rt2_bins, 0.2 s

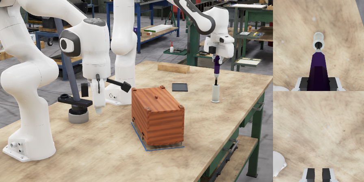R 440 -460 300, 0 0 -100, 61 -79 0, 11. L 515 574 236, -1 -1 -100, 85 -52 0, 28. Camera 1131 -1455 757, -46 83 -32, 88 48 -1

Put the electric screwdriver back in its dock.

0 128 128 128 128 128 128 220 128 128 110 128 128 128 254
